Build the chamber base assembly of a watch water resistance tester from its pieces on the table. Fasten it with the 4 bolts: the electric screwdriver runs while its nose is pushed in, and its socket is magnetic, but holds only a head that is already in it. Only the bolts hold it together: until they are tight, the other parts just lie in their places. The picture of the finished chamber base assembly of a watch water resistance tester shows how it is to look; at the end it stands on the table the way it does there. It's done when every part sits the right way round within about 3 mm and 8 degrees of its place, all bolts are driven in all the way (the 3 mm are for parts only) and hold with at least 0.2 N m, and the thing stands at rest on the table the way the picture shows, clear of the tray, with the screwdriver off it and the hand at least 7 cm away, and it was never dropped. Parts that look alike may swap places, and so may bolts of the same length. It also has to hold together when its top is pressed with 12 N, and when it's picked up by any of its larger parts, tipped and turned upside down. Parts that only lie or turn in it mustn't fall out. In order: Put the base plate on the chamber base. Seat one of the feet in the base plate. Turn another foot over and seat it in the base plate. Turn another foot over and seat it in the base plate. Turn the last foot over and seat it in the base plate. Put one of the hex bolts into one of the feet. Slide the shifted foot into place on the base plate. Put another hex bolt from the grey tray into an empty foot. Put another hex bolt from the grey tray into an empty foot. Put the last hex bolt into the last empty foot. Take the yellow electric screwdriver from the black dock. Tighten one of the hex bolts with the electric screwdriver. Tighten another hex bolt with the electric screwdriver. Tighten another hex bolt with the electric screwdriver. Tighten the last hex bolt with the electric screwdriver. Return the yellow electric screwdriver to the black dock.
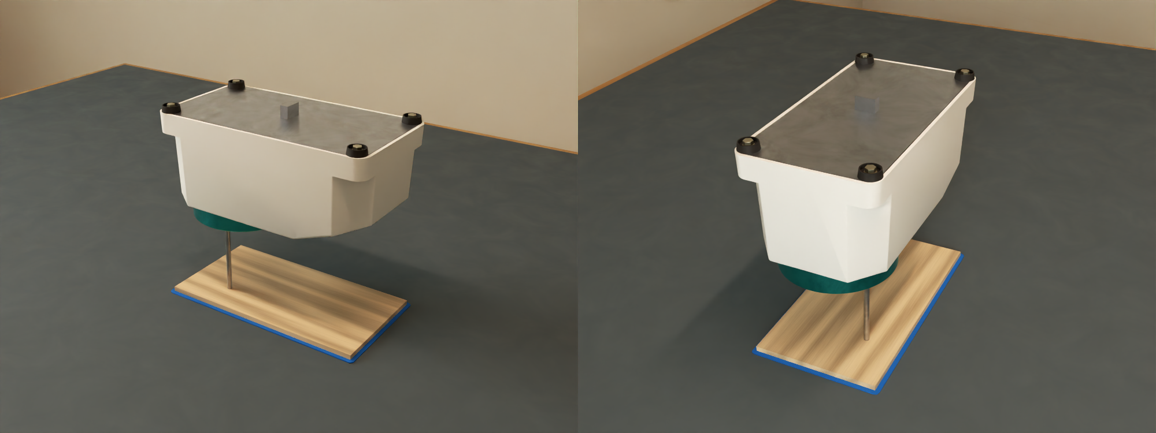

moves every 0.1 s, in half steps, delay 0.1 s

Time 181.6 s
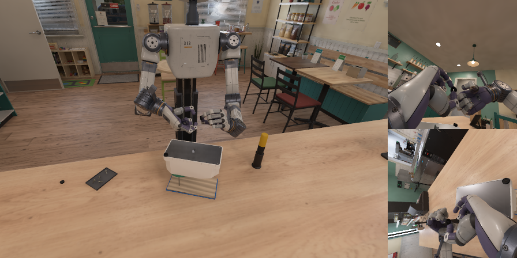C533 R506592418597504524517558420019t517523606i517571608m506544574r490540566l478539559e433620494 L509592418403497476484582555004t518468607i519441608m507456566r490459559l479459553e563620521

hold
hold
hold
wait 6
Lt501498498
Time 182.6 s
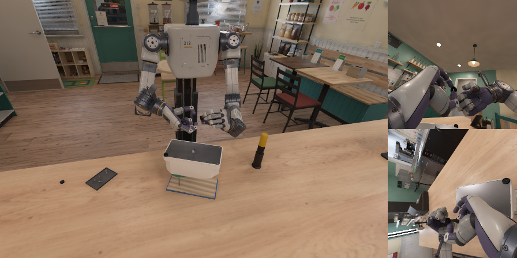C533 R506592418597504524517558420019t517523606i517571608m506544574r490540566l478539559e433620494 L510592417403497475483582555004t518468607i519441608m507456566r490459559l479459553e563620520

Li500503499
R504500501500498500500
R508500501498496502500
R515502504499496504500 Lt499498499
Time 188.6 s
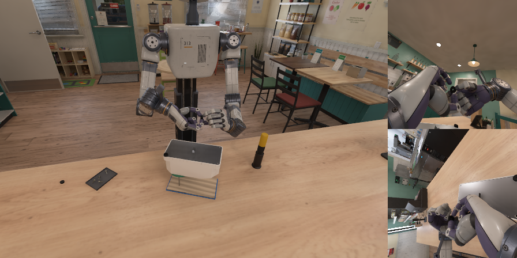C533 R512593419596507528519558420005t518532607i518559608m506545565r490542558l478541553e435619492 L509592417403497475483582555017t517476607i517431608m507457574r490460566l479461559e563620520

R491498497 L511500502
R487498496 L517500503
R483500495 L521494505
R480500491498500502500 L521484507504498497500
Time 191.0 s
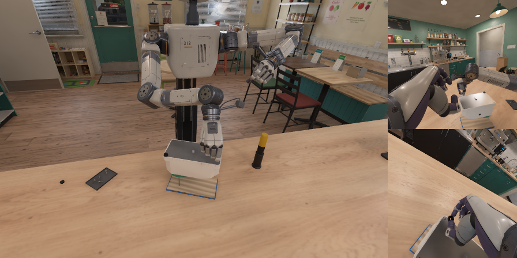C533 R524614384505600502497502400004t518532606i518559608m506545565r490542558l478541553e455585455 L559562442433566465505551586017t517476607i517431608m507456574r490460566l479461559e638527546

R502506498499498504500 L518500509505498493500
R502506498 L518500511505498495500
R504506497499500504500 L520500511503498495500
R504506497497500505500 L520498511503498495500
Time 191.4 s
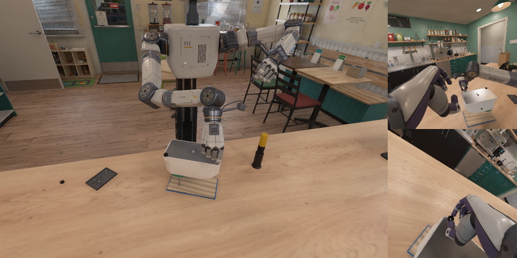C533 R524615384503600501498501400004t518532606i518559608m506545565r490542558l478541553e456585455 L562562444436569467506548588017t517476607i517431608m507456574r490460566l479461559e638523549

R504506497t499502499 L518498509503498495500e499490518
R502506498498500502500 L520498513505498493500e502506524
R500508498 L535500519508496489500e508532539
R500508500t500502498 L550498524512492486500e510550551
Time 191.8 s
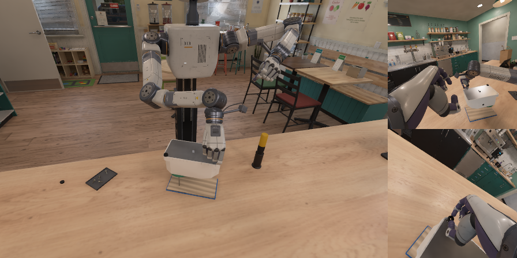C533 R524616383500600500498500400004t517532607i518559608m506545565r490542558l478541553e457585455 L567562447440573468507545589017t517476607i517431608m507456574r490460566l479461559e638524555

R502510502 L559498529512490484500
R502508500 L568496536513492480500e505562556
R500508500 L580498542517490477500
L580508542519488477500
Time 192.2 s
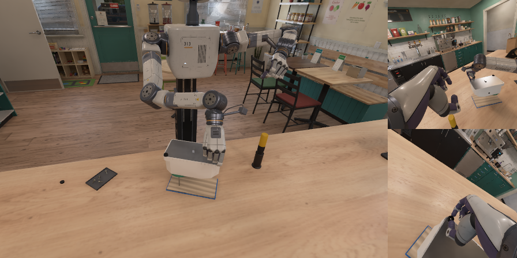C533 R525618383500600500498500400004t517533606i518559608m506545565r490542558l478541553e457586455 L581562454451583471506536593017t517476607i517431608m507456574r490460566l479461559e639537567

L570518535518490475500
L555536528520490475500
L540554520520490475500
R500502498500500502500 L520574511520490475500
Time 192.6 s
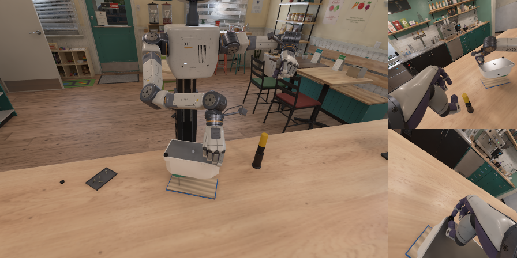C533 R525618383500600499498499400004t517533606i518559608m506545565r490542558l478541553e457586455 L594566461466592479503524597017t517476607i517431608m507456574r490460566l479461559e639543572

L509588503520488473500
L500594498518488475500e505478465
Re496496501 L495594497517490477500
L496582499515492479500e505490453
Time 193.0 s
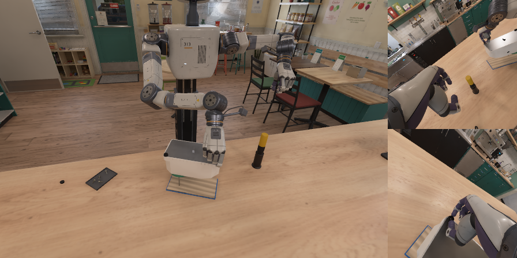C533 R525619383499600499498499400004t517533606i518559608m506545565r490542558l478541553e458587455 L598584463485598490498510600017t517476607i517431608m507456574r490460566l479461559e639540567

Re498490502 L494564501511494482500
L496554503508494489500e503512469
L500528498505496493500
L500520502503498495500
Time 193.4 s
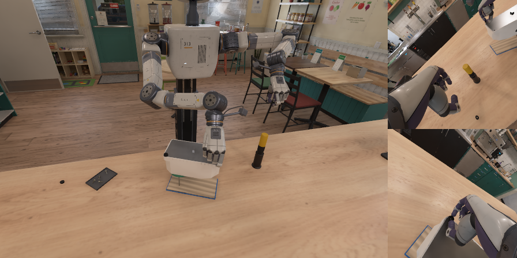C533 R525618383499600499498499400004t517533606i518559608m506545565r490542558l478541553e457586455 L597598463498600498493502600017t517476607i517431608m507456574r490460566l479461559e640537558

hold
hold
hold
hold
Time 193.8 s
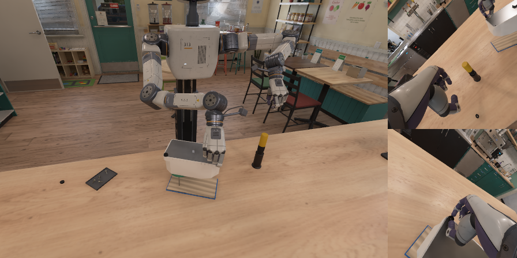C533 R525619383499600500498500400004t517533606i518559608m506545565r490542558l478541553e457586455 L597601463500600500492500600017t517476607i517431608m507456574r490460566l479461559e640538557

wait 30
Rt501501499
hold
hold
hold
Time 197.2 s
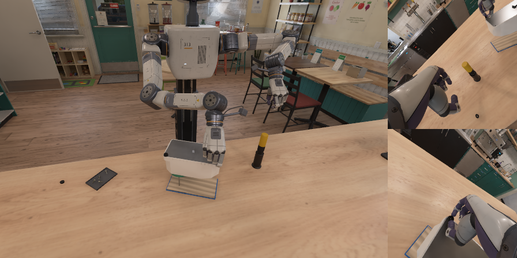C533 R525619383499600500498500400004t518532607i518559608m506545565r490542558l478541553e457586455 L597601463500600500492500600017t517476607i517431608m507456574r490460566l479461559e640538557

hold
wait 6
Rt499502499
hold
hold
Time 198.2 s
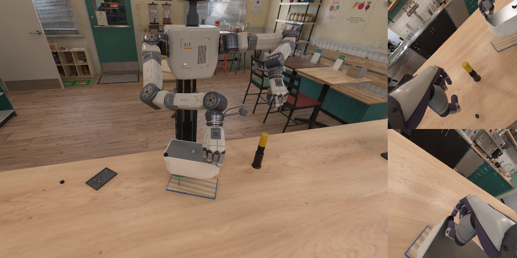C533 R525619383499600500498500400004t518532607i518559608m506545565r490542558l478541553e457586455 L597601463500600500492500600017t517476607i517431608m507456574r490460566l479461559e640538557

Rt500502498
hold
hold
hold
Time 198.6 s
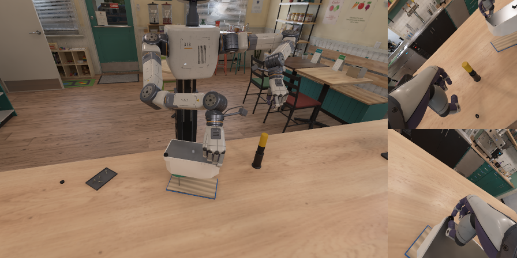C533 R525619383499600500498500400004t517533607i518559608m506545565r490542558l478541553e457586455 L597601463500600500492500600017t517476607i517431608m507456574r490460566l479461559e640538557

hold
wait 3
R498504502
R498506502
R498508500
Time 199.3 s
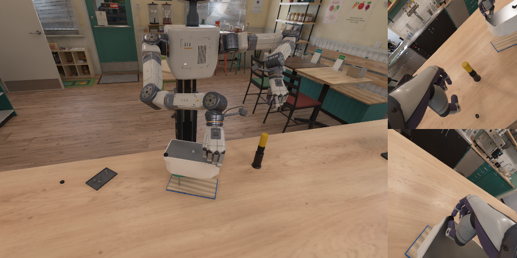C533 R524619383499600500498500400004t517533607i518559608m506545565r490542558l478541553e457586455 L597601463500600500492500600017t517476607i517431608m507456574r490460566l479461559e640538557

R500508500
R500508500
R500506500
R500504500
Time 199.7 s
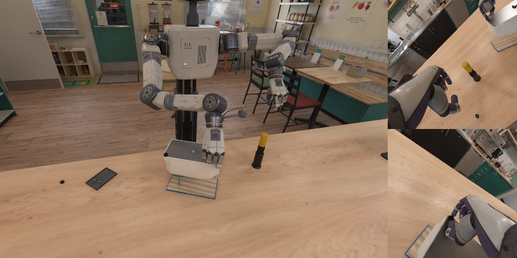C533 R524621383499600500498500400004t517533606i518559608m506545565r490542558l478541553e457587455 L597601463500600500492500600017t517476607i517431608m507456574r490460566l479461559e640538557

R500506500t500501499
R500506500
R500500500
hold
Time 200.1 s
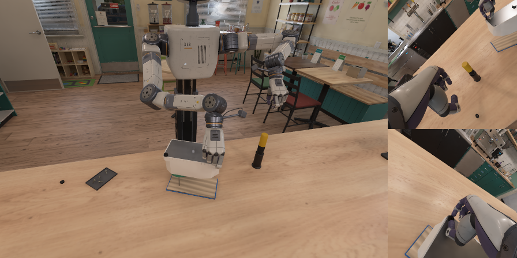C533 R524621383499600499498499400004t517533606i518559608m506545565r490542558l478541553e457587455 L597601463500600499492501600017t517476607i517431608m507456574r490460566l479461559e640538557

hold
hold
hold
hold
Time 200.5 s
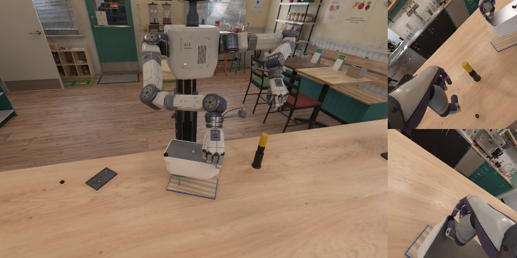C533 R524621383499600500498500400004t517533606i518559608m506545565r490542558l478541553e457587455 L597601463500600500492500600017t517476607i517431608m507456574r490460566l479461559e640538557

Ri501495497
hold
hold
hold
